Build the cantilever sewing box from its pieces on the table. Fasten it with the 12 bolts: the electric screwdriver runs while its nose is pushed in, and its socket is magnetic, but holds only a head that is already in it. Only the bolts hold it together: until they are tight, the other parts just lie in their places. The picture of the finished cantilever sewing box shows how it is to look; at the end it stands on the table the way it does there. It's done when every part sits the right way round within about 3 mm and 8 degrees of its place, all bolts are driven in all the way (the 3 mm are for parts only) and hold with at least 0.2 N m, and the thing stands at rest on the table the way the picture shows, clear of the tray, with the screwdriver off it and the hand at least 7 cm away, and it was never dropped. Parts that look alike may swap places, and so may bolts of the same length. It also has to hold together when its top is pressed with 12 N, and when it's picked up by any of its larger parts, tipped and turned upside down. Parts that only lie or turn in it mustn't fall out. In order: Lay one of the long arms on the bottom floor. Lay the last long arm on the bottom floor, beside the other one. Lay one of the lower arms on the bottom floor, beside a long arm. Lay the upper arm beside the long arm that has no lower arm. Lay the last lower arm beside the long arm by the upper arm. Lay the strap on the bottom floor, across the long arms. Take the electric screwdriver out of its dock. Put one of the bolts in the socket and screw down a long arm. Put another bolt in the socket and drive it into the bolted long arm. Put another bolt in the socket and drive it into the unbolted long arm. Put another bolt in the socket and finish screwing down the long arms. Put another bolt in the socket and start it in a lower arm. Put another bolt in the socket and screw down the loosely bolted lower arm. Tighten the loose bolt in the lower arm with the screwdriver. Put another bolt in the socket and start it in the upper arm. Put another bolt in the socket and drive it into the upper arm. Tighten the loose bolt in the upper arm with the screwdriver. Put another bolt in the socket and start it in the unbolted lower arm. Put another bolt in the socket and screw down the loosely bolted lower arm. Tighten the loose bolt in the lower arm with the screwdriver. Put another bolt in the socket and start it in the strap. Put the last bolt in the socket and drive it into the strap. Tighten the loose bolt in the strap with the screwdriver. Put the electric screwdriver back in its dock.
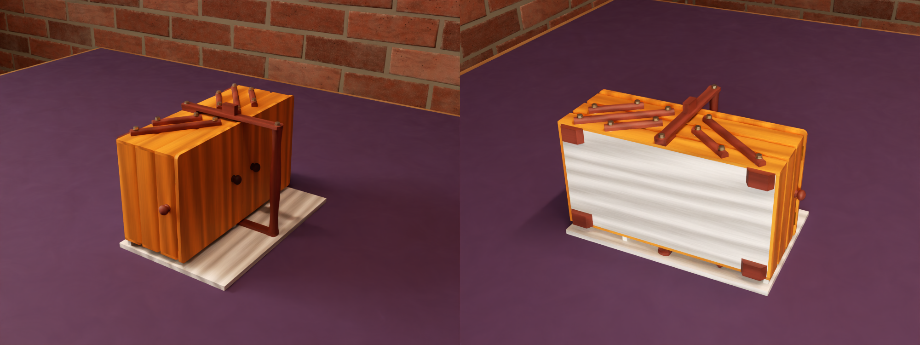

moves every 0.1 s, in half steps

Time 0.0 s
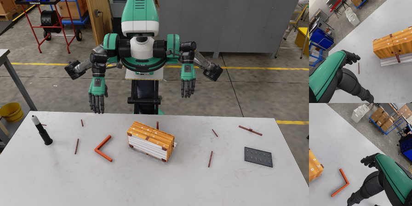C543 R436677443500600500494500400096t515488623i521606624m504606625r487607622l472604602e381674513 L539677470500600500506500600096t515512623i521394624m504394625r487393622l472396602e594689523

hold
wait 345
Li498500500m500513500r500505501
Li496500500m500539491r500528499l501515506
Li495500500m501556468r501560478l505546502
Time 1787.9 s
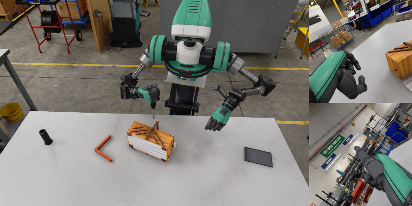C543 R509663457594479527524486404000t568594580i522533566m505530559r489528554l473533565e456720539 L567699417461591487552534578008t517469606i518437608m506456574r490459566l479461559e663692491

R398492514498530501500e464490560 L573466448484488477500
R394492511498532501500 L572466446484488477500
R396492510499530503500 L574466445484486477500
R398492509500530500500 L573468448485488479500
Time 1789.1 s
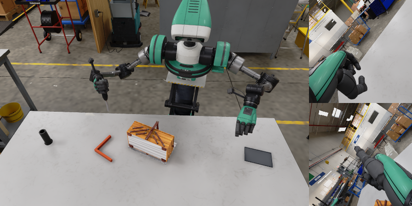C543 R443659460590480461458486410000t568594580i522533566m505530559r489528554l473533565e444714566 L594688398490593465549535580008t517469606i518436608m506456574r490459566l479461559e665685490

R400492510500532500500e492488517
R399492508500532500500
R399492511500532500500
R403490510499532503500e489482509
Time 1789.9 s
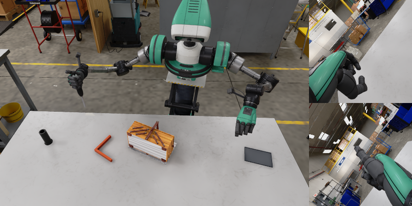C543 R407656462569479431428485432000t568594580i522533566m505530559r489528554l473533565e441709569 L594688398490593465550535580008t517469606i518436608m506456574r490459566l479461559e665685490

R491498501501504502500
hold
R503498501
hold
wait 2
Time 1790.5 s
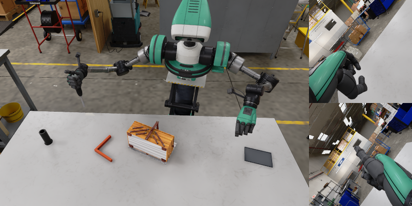C543 R407656462569480430427485433000t568594580i522533566m505530559r489528554l473533565e441709569 L594688398490593465550535580008t517469606i518436608m506456574r490459566l479461559e665685490

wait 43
B500497501
B501489504
B502479508
B504469511
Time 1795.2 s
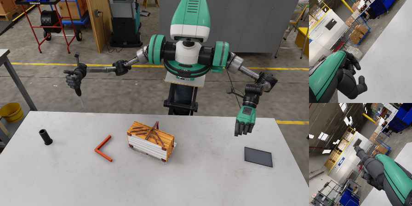C543 R405656461569480431428485432000t568594580i522533566m505530559r489528554l473533565e436709569 L593688399490593465548535580008t517469606i518436608m506456574r490459566l479461559e661685492

B505460514
B506452518
B506445521
B507440522
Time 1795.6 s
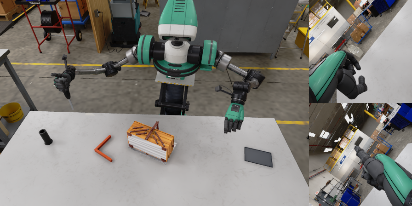C543 R390656456573480434431485429000t568594580i522533566m505530559r489528554l473533565e417709565 L581688403492593465545535582008t517469606i518436608m506456574r490459566l479461559e646685500

B508437523
B509435524
B508434524
B508436524
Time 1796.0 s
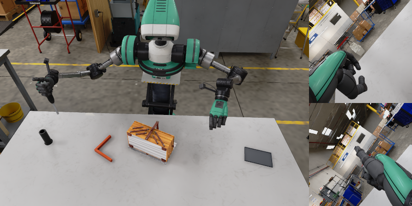C543 R371656448577480439436485424000t568594580i522533566m505530559r489528554l473533565e391709559 L565688409494593464539535585008t517469606i518436608m506456574r490459566l479461559e623685509

B508439523
B507444521
B505451518
B505459515
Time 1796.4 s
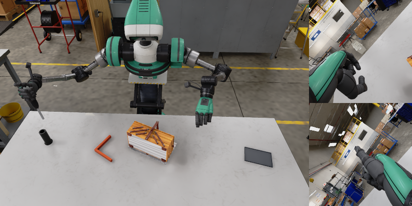C543 R356657441580479444441485421000t568594580i522533566m505530559r489528554l473533565e368709552 L552688412497593464534535587008t517469606i518436608m506456574r490459566l479461559e603685517

B504467512
B503476508
B501487505
hold
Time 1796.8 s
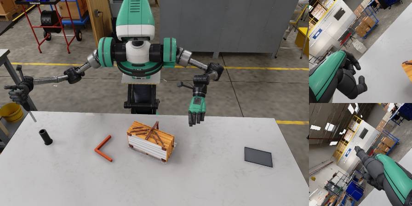C543 R347657436582479446443485419000t568594580i522533566m505530559r489528554l473533565e358709549 L544687414498593464531535588008t517469606i518436608m506456574r490459566l479461559e594685519

R508494502501500502500
hold
hold
hold
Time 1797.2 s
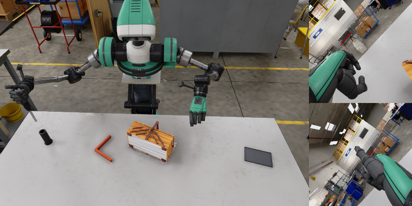C543 R348656437582480447443485419000t568594580i522533566m505530559r489528554l473533565e358709549 L545688414498593464531535588008t517469606i518436608m506456574r490459566l479461559e594685519

hold
hold
hold
hold
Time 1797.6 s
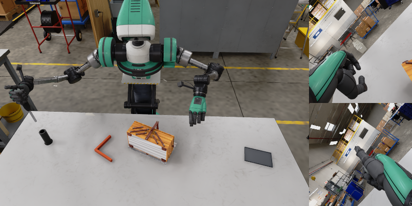C543 R348656437582480446443485419000t568594580i522533566m505530559r489528554l473533565e358709549 L545688414498593464531535588008t517469606i518436608m506456574r490459566l479461559e594685519

hold
hold
hold
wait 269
R501500502
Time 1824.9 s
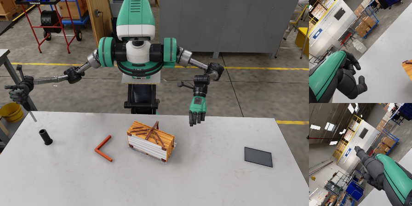C543 R348656437582480446443485419000t568594580i522533566m505530559r489528554l473533565e358709549 L545688414498593464531535588008t517469606i518436608m506456574r490459566l479461559e594685519

R501510502
R500524504
R499544506
R497558507
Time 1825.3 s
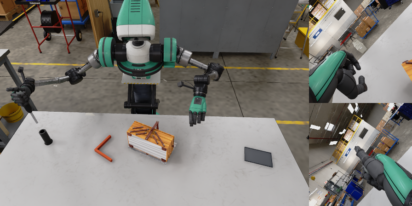C543 R348661437582480446443485419000t568594580i522533566m505530559r489528554l473533565e360712549 L545688414498593464531535588008t517469606i518436608m506456574r490459566l479461559e594685519

R494566506
R494566506
R495562503
R498558501
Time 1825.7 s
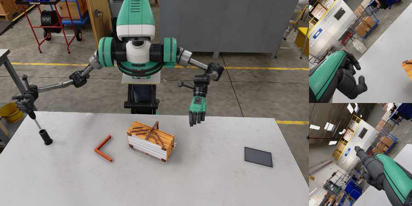C543 R347675438582480446443485419000t568594580i522533566m505530559r489528554l473533565e365719550 L545688414498593464531535588008t517469606i518436608m506456574r490459566l479461559e594685519

R500558500e517518501
R500560500
R503560501
R501556502
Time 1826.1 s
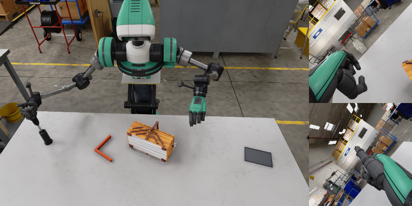C543 R346687438582480446443485419000t568594580i522533566m505530559r489528554l473533565e369723549 L545688414498593464531535588008t517469606i518436608m506456574r490459566l479461559e594685519

R501552502
R500544500
R500530500
R500518500
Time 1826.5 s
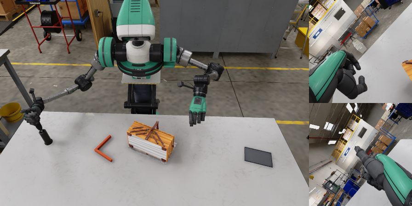C543 R347698438582479446443485419000t568594580i522533566m505530559r489528554l473533565e373726548 L545688414498593464531535588008t517469606i518436608m506456574r490459566l479461559e594685519

R501512502
R503510501
R500510500
R500510500
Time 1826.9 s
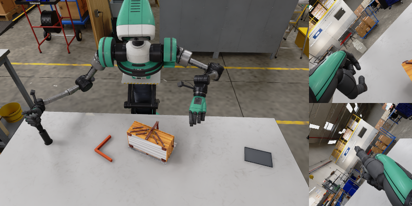C543 R347701438582480447443485419000t568594580i522533566m505530559r489528554l473533565e374727548 L545688414498593464531535588008t517469606i518436608m506456574r490459566l479461559e594685519

R500506500
hold
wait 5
R501502502
R501506502
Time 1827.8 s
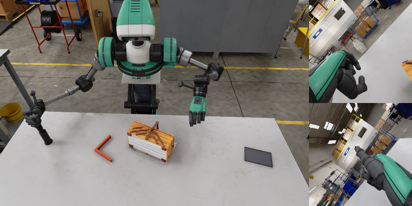C543 R347702438582480447443485419000t568594580i522533566m505530559r489528554l473533565e374727548 L545688414498593464531535588008t517469606i518436608m506456574r490459566l479461559e594685519

R501508502
R501506502
R501506502
R501508502
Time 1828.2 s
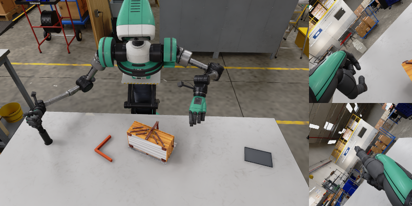C543 R347704438582480446443485419000t568594580i522533566m505530559r489528554l473533565e375727548 L545688414498593464531535588008t517469606i518436608m506456574r490459566l479461559e594685519

R500508500
R500506500
R498504501
hold
R498498501
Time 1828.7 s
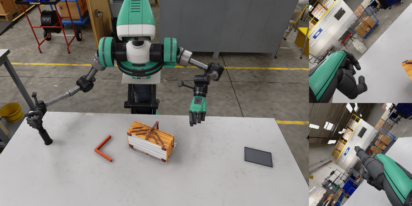C543 R347705438582480446443485419000t568594580i522533566m505530559r489528554l473533565e375728548 L545688414498593464531535588008t517469606i518436608m506456574r490459566l479461559e594685519

hold
hold
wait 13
R500500500500500500500t497501500i500500498m500502495r500502497
Rt496503499i499502519m500498509r501500500
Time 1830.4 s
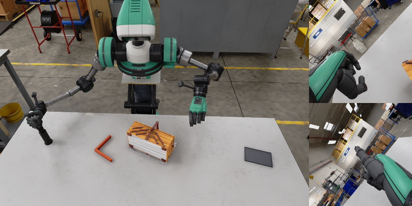C543 R347705438582479446443486419000t568594580i522533566m505530558r489528554l473533565e375728548 L545688414498593464531535588008t517469606i518436608m506456574r490459566l479461559e594685519

Ri500534551m500512548r501499525l500502507
Rt495506496i503588544m500561570r500527560l498520532
R500500500t491508496i506602510m500619534r496582561l491565535
Rt491506498r493611520l488580514
